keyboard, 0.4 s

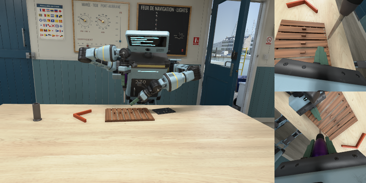R -81 234 1209, 0 100 1, -36 0 -93, 34. L -23 372 1180, -76 65 6, 8 0 100, 0. Base. Camera 1194, 1 23 97, 100 -4 0

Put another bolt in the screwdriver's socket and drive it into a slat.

R> a22 f14 s1 k1 e3 x34 L> a40 f23 s5 l1
